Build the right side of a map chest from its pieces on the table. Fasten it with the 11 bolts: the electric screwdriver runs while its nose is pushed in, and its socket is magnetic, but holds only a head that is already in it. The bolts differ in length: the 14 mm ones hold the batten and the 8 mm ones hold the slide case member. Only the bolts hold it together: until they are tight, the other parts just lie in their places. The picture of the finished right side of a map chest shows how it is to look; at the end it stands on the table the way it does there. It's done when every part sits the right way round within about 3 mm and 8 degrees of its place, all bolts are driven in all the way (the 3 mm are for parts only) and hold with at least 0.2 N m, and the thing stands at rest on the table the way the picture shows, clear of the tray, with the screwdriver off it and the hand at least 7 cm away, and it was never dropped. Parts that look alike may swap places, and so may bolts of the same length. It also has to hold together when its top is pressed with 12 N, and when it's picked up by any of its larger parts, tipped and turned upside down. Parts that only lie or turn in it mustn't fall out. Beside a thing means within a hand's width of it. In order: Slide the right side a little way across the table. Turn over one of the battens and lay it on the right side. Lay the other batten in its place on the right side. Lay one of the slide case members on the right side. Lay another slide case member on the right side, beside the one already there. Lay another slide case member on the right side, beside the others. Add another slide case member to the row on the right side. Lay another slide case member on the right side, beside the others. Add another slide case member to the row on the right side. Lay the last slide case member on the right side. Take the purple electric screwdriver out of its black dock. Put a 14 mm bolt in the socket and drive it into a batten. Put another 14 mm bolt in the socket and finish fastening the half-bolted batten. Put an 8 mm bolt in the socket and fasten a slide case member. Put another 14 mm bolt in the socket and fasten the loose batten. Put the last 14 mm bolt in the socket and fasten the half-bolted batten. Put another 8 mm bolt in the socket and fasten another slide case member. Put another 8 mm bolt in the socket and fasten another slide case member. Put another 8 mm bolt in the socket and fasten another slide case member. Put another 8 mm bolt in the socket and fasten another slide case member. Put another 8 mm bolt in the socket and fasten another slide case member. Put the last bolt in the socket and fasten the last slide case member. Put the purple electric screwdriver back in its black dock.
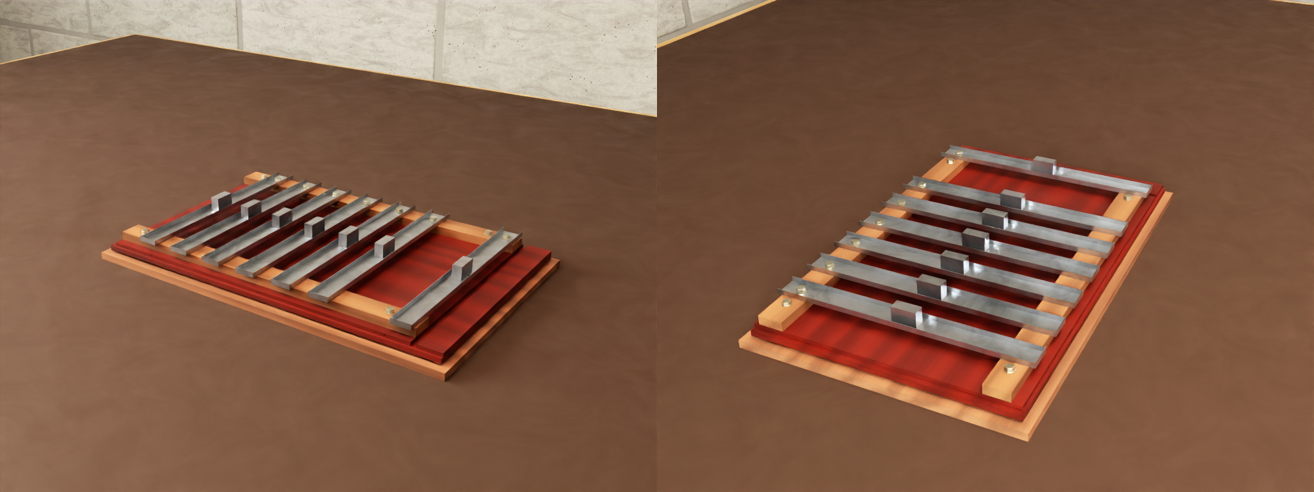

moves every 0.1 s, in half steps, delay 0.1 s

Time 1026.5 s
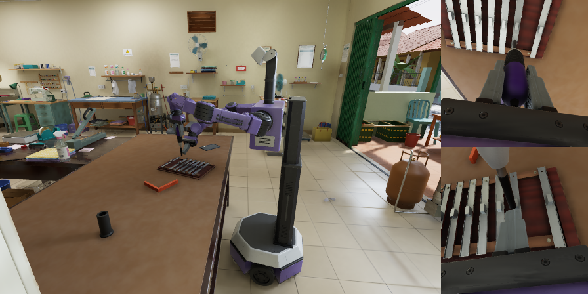C519 R435626583466557425409500541000e521566669 L432592573503600509413498550030e480543502

R469522434 L452516404488506506500
R485526464 L462524428491504506500
R494522485 L477528455
R497514498 L488528476
L497522490
